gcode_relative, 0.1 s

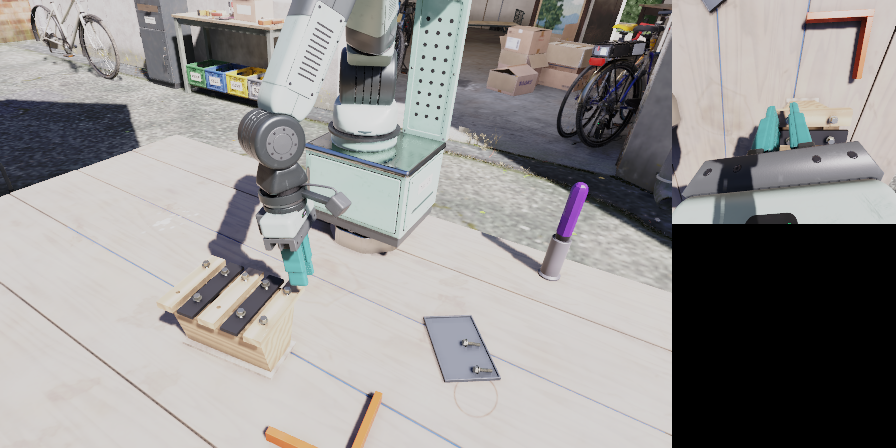R 396 89 168, -5 16 -99, 95 31 0, 18. Camera 817 419 596, -72 -45 -53, -55 84 2

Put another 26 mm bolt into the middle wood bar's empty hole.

G91 G1 X-7.0 Y17.3 Z-7.0 A3.2 B1.0 C0.6 S17.6
